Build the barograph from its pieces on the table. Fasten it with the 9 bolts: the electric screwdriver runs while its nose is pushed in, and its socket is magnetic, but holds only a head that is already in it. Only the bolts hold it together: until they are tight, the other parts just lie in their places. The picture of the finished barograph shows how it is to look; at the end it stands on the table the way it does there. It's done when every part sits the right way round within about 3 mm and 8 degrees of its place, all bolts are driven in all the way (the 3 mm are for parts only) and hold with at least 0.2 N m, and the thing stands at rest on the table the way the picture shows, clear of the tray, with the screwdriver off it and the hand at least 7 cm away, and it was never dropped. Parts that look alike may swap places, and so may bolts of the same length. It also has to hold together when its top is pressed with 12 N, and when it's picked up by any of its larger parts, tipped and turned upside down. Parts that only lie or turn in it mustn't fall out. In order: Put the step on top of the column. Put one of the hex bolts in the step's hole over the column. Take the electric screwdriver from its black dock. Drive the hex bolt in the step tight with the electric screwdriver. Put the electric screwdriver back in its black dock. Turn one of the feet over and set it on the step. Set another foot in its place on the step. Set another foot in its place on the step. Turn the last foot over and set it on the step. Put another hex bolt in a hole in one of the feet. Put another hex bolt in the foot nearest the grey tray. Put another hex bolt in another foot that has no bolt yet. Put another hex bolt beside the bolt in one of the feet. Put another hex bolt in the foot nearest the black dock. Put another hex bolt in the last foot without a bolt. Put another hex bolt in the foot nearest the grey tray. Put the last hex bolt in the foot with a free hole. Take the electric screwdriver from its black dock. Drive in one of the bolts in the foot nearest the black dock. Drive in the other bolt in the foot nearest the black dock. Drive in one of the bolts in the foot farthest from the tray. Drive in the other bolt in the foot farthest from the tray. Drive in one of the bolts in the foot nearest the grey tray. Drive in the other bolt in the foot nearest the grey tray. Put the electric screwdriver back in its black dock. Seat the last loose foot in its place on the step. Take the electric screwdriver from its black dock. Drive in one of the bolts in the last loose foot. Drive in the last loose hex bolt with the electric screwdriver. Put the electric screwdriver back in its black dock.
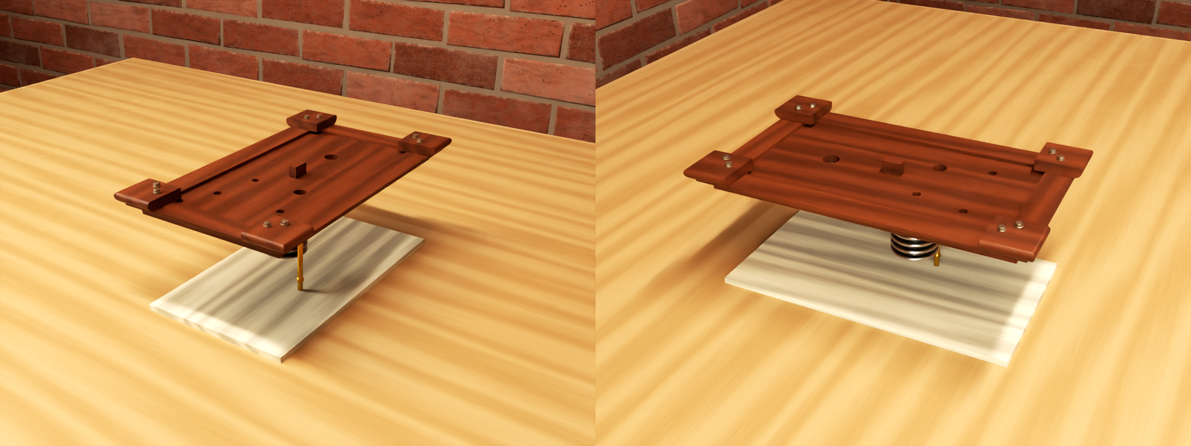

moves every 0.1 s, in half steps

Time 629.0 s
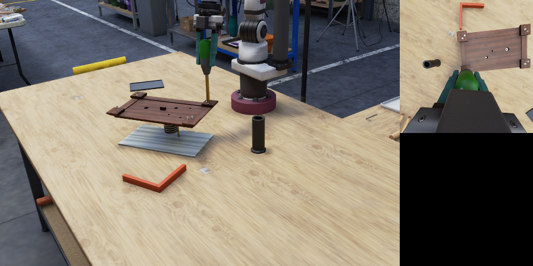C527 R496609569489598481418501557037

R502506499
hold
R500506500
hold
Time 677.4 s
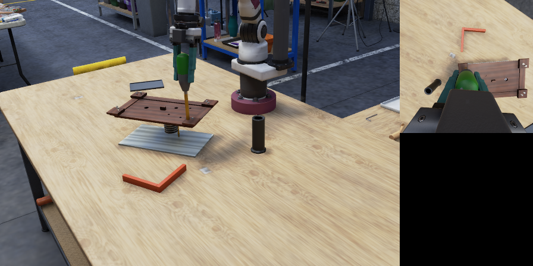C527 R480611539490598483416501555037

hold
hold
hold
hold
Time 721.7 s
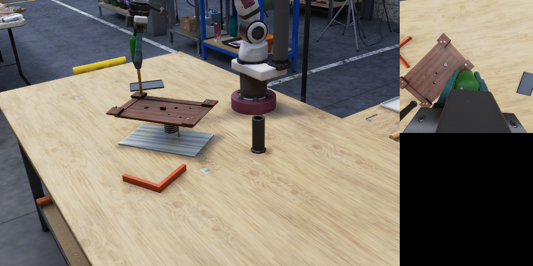C527 R438611597481598493469501595037

hold
hold
hold
hold
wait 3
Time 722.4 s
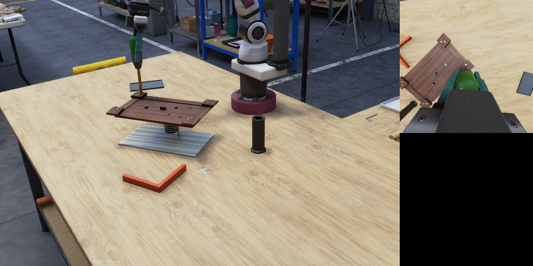C527 R438611597481598493469501595037

hold
hold
hold
hold
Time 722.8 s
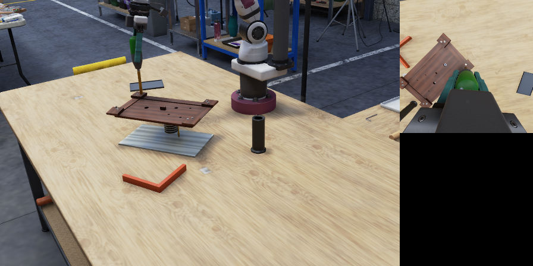C527 R438611597481598493469501595037

hold
hold
hold
hold
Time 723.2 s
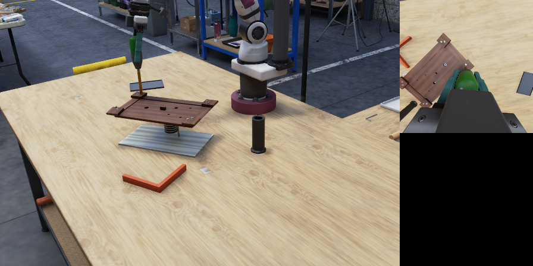C527 R438611597481598493469501595037

hold
hold
hold
hold
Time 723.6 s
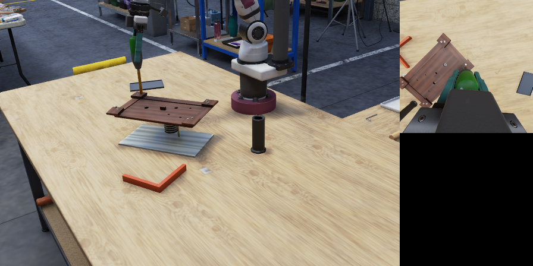C527 R438611597481598493469501595037

hold
hold
hold
hold
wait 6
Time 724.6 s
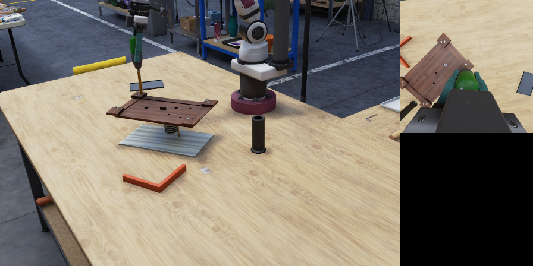C527 R438611597481598493469501595037

hold
hold
hold
hold
hold
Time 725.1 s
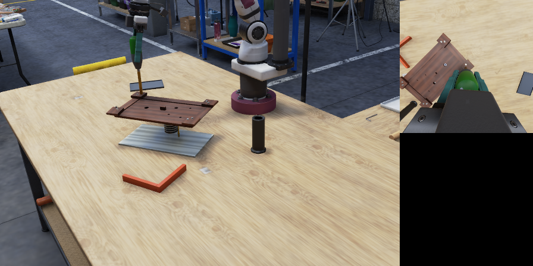C527 R438611597481598493469501595037

hold
hold
hold
hold
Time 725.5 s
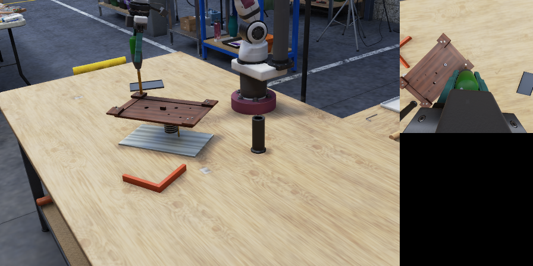C527 R438611597481598493469501595037

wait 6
R500498500
R501488502
R501480502
R501472502
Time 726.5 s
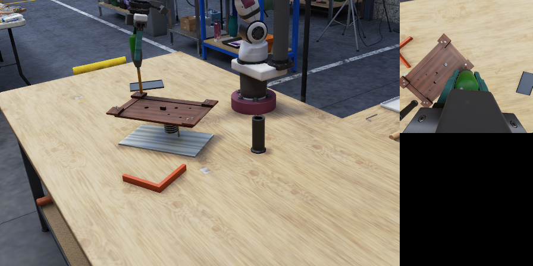C527 R438609597481598493469501595037

R509472495500496500500
R524476486500492500500
R544484471500484500500
R566494458500474500500
